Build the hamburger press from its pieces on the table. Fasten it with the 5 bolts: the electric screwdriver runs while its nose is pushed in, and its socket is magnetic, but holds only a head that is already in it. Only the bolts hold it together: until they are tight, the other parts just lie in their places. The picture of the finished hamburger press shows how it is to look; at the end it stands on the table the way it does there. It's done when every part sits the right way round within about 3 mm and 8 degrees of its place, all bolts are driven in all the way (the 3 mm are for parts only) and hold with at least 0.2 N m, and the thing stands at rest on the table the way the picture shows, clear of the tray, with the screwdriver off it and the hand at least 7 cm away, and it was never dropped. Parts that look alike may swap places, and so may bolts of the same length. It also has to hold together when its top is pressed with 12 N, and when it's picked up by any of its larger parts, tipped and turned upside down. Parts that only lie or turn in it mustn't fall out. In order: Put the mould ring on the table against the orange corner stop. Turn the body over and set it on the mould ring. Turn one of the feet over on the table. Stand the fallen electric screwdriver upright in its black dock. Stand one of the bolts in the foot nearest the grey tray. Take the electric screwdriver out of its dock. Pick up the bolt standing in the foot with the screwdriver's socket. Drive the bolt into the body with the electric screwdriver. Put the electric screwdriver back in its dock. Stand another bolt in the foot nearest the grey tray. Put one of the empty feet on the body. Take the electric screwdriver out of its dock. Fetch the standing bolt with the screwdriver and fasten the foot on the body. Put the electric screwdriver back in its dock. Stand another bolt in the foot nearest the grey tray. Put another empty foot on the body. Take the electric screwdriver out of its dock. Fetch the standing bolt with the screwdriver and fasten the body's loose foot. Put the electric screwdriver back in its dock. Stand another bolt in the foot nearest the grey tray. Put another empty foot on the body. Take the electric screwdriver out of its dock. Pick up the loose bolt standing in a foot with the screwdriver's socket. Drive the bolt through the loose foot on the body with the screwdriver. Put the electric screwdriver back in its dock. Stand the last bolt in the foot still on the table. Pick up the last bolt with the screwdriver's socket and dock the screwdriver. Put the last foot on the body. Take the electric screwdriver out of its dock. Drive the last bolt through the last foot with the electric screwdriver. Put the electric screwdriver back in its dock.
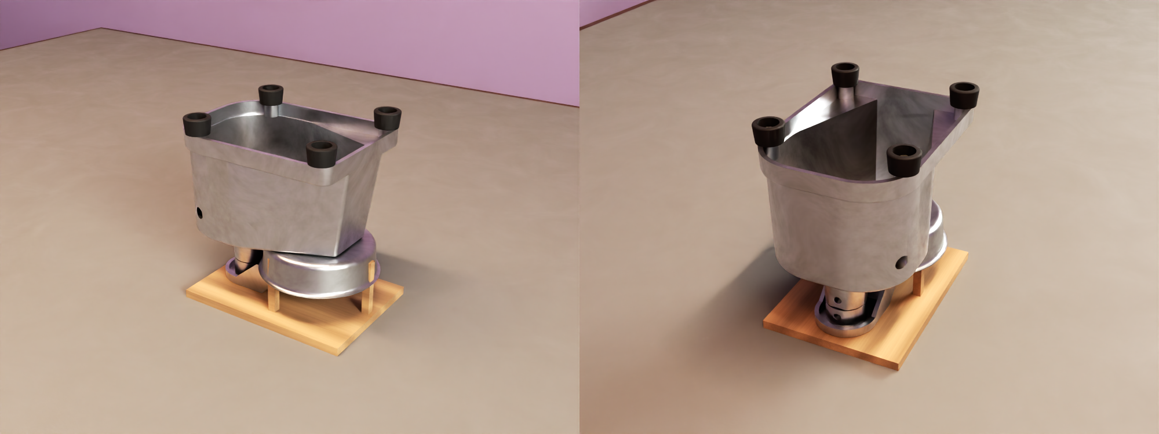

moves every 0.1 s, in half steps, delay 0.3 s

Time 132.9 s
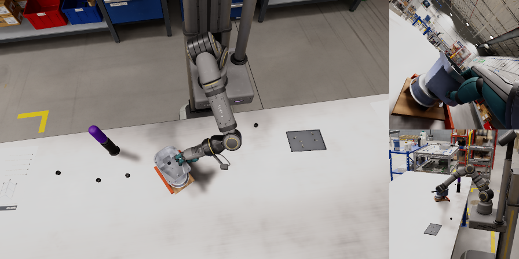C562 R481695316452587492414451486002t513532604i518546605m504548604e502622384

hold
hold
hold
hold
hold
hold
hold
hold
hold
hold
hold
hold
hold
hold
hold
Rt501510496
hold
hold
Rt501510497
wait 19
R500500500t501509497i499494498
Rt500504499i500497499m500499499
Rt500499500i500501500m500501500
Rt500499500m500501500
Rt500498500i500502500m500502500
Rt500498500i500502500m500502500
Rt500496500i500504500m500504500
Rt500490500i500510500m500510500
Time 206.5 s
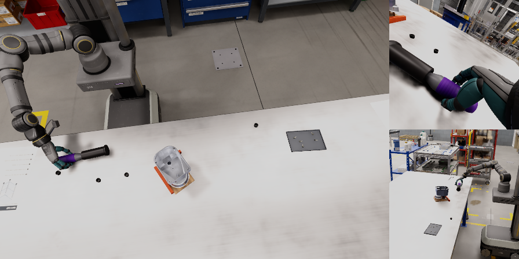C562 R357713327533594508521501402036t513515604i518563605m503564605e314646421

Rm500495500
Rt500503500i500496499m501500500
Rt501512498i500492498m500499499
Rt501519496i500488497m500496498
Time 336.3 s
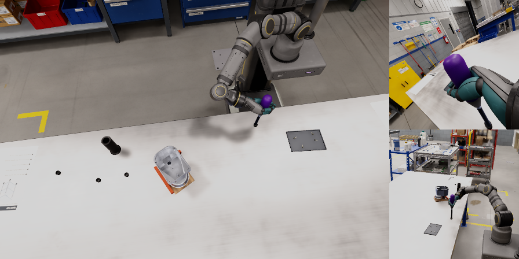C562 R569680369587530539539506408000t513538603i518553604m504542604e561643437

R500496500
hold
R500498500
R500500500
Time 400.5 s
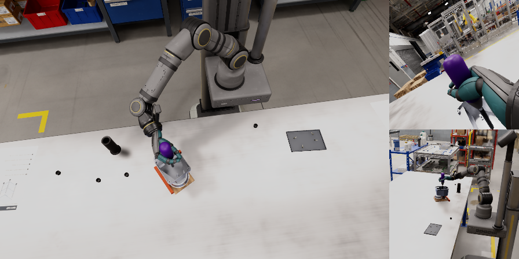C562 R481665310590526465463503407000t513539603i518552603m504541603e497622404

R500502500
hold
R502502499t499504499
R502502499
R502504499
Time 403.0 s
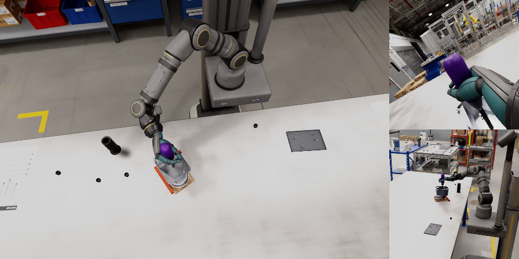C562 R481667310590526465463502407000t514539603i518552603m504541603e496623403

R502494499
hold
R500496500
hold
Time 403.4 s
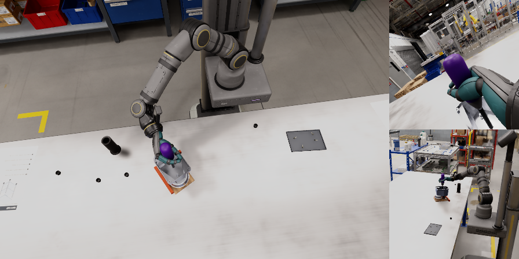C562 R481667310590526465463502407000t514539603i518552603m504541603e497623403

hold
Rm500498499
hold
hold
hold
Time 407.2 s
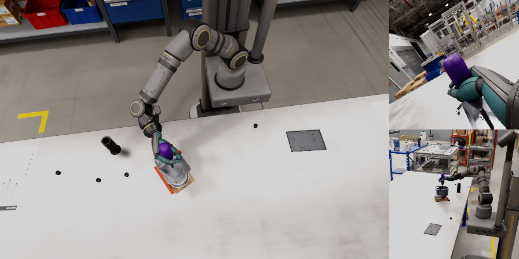C562 R480666310590526465463502407000t513539603i518552603m504541603e496623403

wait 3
R502500499
R502504499
R502506499
R500510500
R500510500500500500500
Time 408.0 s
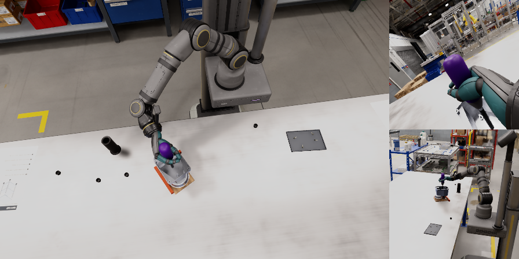C562 R480666310590526465463503407000t513539603i518552603m504541603e496623403

hold
hold
hold
R499502498
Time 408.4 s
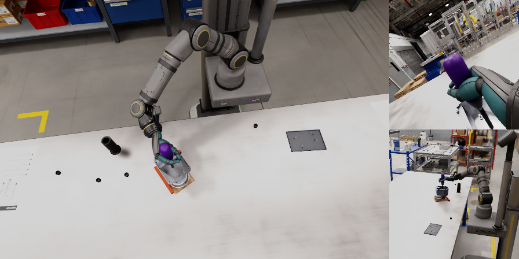C562 R480667310590526465463502407000t513539603i518552603m504541603e496623403

R499498498
R499496498
R500496500
hold
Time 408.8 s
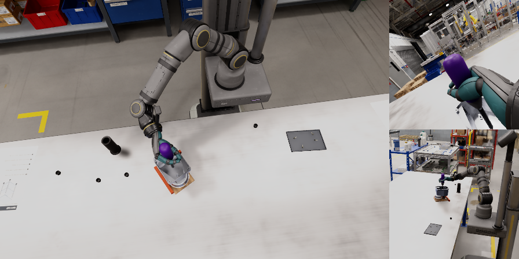C562 R480667310590526465463502407000t513539603i518552603m504541603e496623403

hold
hold
hold
hold
hold
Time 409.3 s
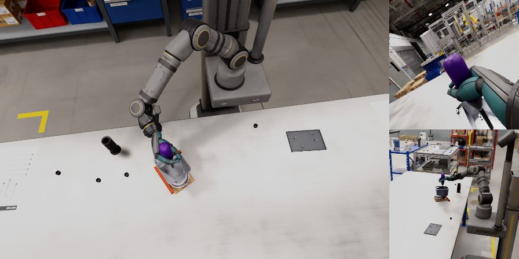C562 R480666310590526465463502407000t513539603i518552603m504541603e496623403

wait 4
R499494498
R499492498t498505498
hold
hold
R502496499501500502500
hold
hold
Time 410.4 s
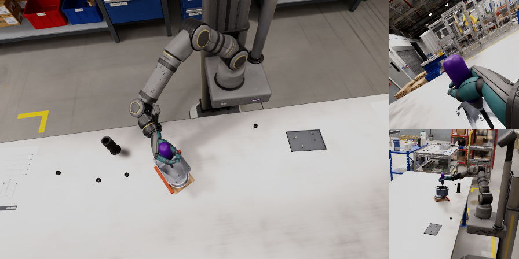C562 R480665310590525465463502407000t513539603i518552603m504541603e496623403

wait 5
R503498501
R505498502500500500500
hold
R504498500
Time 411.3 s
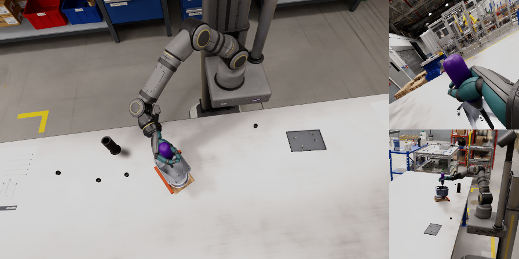C562 R480665310590526465463503407000t513539603i518552603m504541603e497623403

hold
R502500499
hold
R499502498
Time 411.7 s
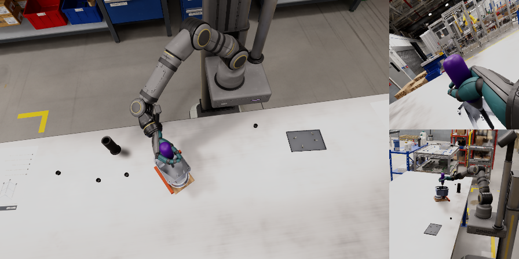C562 R481665310590526465463503407000t513539603i518552603m504541603e497622404

R499502498
R500502500
R500502500t499504498
R501502502
R500498500t499504499
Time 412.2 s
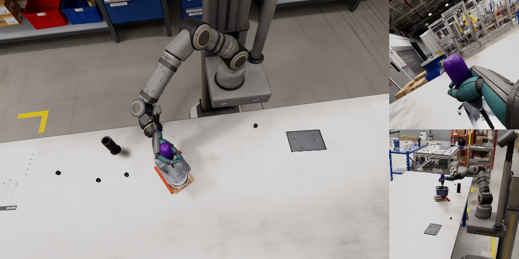C562 R481666310590525465463503407000t513539603i518552603m504541603e497623403

hold
hold
hold
hold
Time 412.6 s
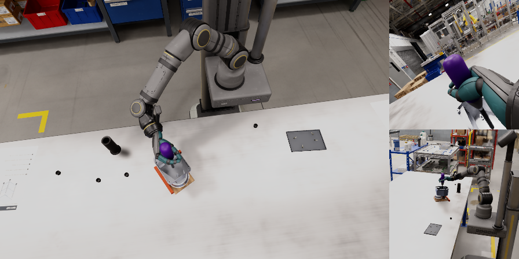C562 R481666310590526465463503407000t513540602i518552603m504541603e497623403

hold
Rt500505498
hold
R500502500
R500506500500500500500
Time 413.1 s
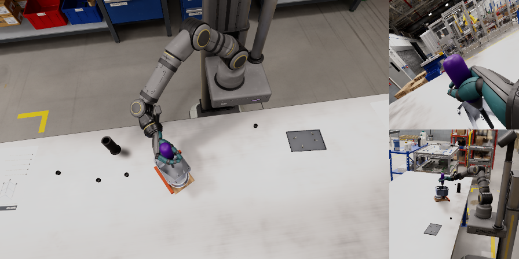C562 R481666310590526465463503407000t513539603i518552603m504541603e497623403

R500508500t499504499
R500510500
R502508499499500498500
hold
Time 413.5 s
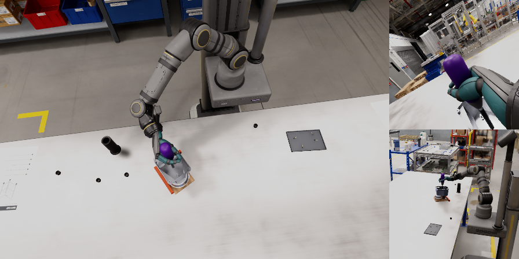C562 R481666310590526465463502407000t514540602i518552603m504541603e497623403

hold
hold
R499500498502502499500
R499496498i500499500
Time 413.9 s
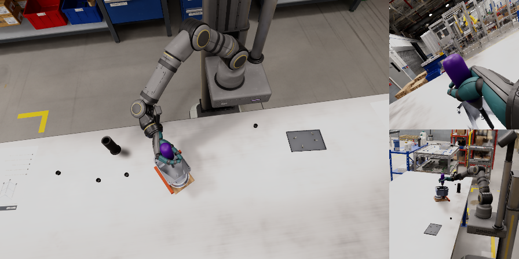C562 R481667310590525465463502407000t514539603i518553603m504541603e496623403

hold
hold
R500500500500500500500
hold
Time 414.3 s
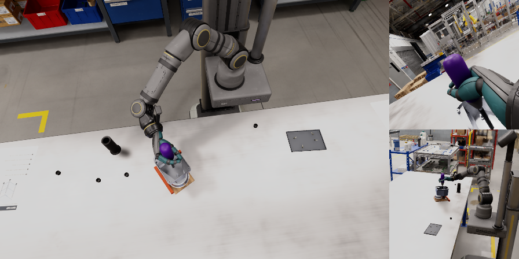C562 R481666310590525464463502407000t514539603i518553604m504541603e497623403

hold
hold
Rm500499500
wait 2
Rm500498499
hold
R502496499
R502492499
hold
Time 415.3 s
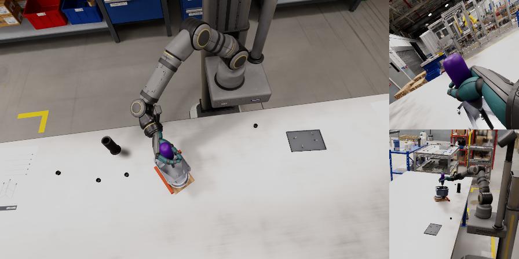C562 R481666310590526464462502407000t513539603i518553604m504541604e497623403

R501492497
hold
hold
R500498500
hold
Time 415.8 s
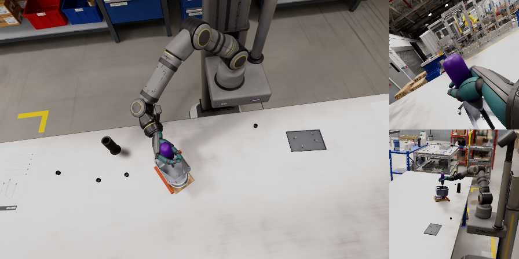C562 R481665310590525464462503407000t513539603i518553604m503541604e497622404

R500498500501500502500
hold
hold
hold
hold
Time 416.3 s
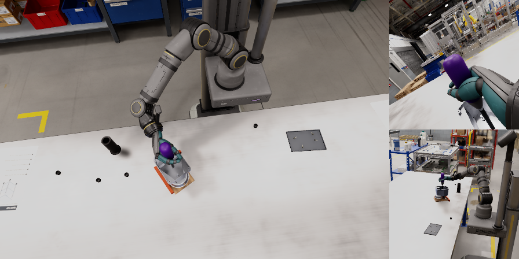C562 R481665310590525464462503407000t513539603i518553604m503541604e497622404

R499498503
R498498505
R498498508
hold
R499498503502500499500
hold
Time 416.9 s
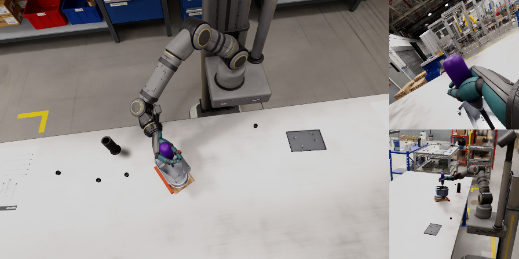C562 R481665310590526464462503407000t513539603i518553604m503541604e497622404

R500500500
R500502500
R500504500
hold
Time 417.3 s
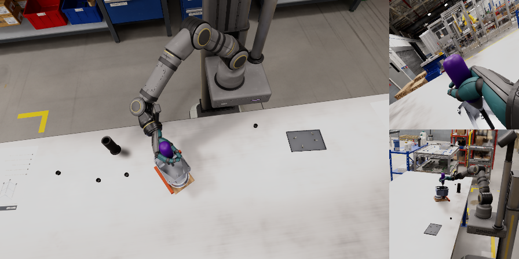C562 R480665311590525464462504407000t513539603i518553604m503541604e497622404

R502502499
R502502499
R502504499
R500504500
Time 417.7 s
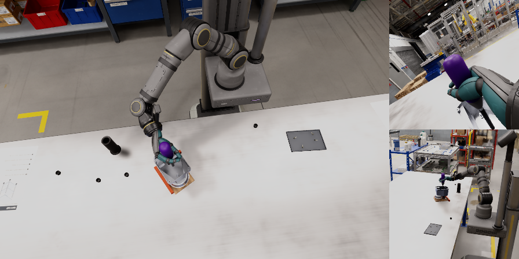C562 R480666311590525464462504407000t513539603i518553604m503541604e497622404

R500498500
hold
hold
hold
hold
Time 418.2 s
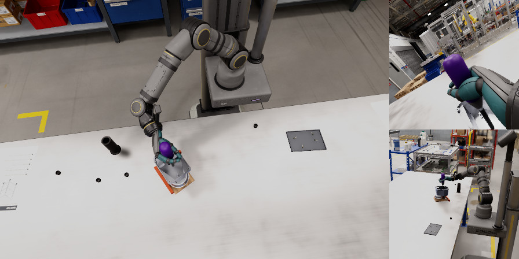C562 R480666311590525464462503407000t513539603i518553604m503541604e497622404

hold
hold
R500500500
R500504500
R500506500498500501500
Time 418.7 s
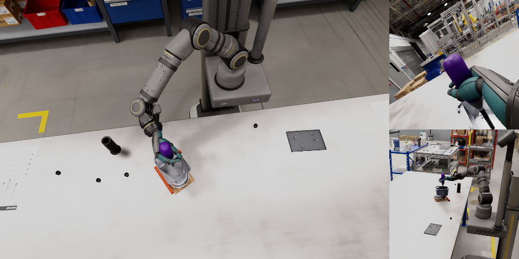C562 R480666311590525464462504407000t513539603i518553604m503541604e497622404

R502510499
R502510499t498504498
hold
hold
R499506498
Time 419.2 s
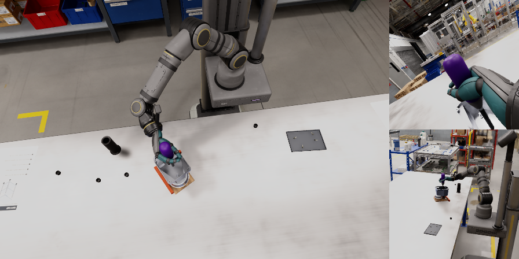C562 R480666311590525464462503407000t513539603i518553604m503541604e497622404

R499504498
R500500500
R500496500
hold
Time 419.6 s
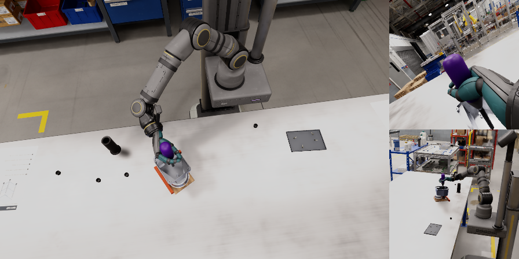C562 R481667311590526464463502407000t513540602i518553604m503541604e497623404

R500498500
hold
hold
hold
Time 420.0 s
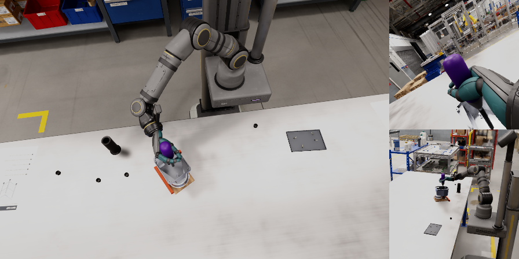C562 R481666311590526464463502407000t513540602i518553604m503541604e497622404

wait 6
R502498499t499503499
R502494499502500499500
hold
hold
hold
hold
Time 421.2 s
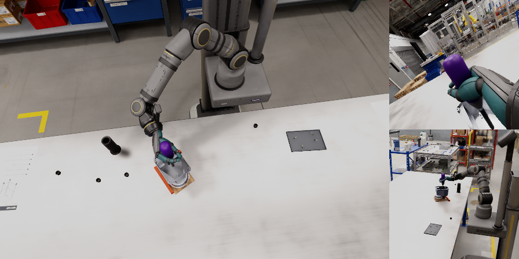C562 R481666311590525464462503407000t513539602i518553604m503541604e497622404

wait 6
R499498498
R499498494499500503500
R497498490
R497498490
hold
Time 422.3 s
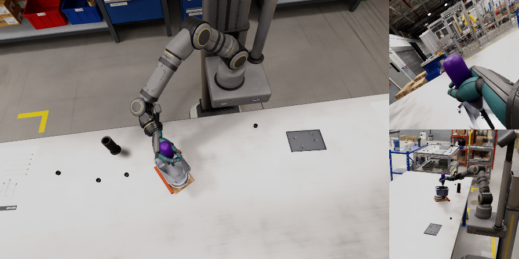C562 R481666311590525464462503407000t513539602i518553604m503541604e497622404

hold
R499500498m500497499
hold
R499502498
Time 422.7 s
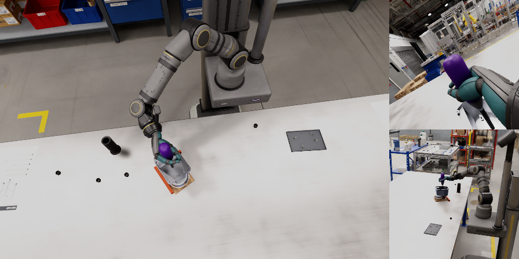C562 R480666310590525464463503407000t513539602i518553604m503541604e497623403

R500502500t499504499m501498499
R502502499
R502502499
R500498500
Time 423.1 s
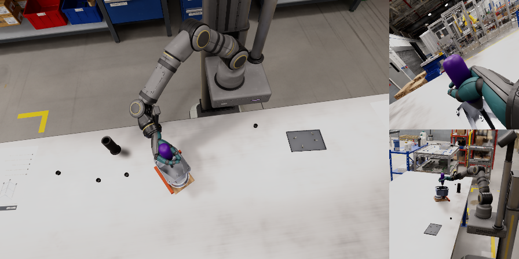C562 R480666309590525464462503407000t513539603i518553604m503541604e496623403

R500498500
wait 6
R502502499
R501506497
R501508497499500498500
R499510498
R500508500499500498500
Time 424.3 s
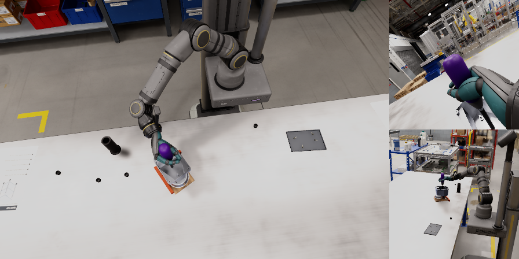C562 R480666309590526464462503407000t513539603i518553604m504541604e496623403

hold
hold
hold
R499500498
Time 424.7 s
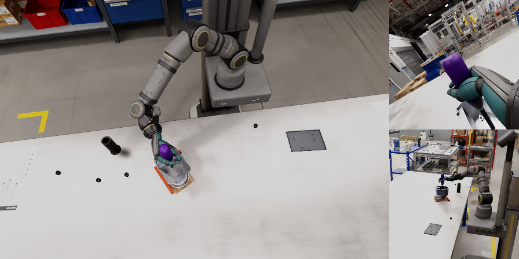C562 R480667309590525464463502407000t514539603i518553604m504541604e496624403

R500496500
R500494500
R502496499500500500500
hold
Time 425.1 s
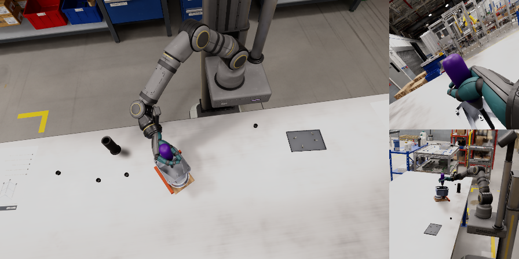C562 R480667309590525464463502407000t514539603i518553604m504541604e496624403

hold
hold
R500500500
hold
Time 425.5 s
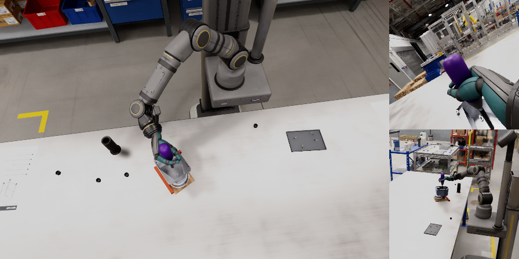C562 R480666309590525464463502407000t514539603i518553604m504541604e496623403

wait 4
R500496500
R500492500
R499492498503500501500
hold
R500494500
R500496500
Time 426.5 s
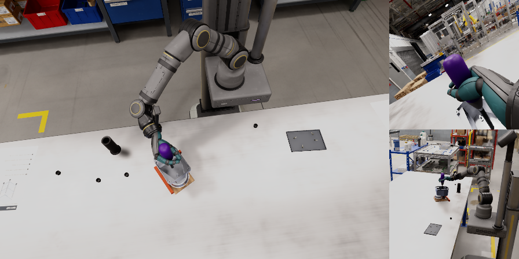C562 R480666309590525464463502407000t513539603i518553604m504541604e496623403

hold
R500498500
hold
hold
